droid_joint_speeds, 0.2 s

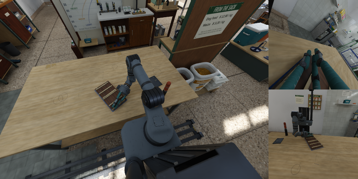R joints 8 -14 76 100 27 89 -113, 361 225 51, -64 71 -29, -19 22 96, 17. Torso joints 716. Base. Camera 8 149 778, 54 -16 -83, -29 -96 0

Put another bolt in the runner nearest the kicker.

[0.02, -0.01, -0.27, 0.17, -0.06, 0.07, 0.05, 0.89, 0.000, 0.000, 0.000, 0.00]
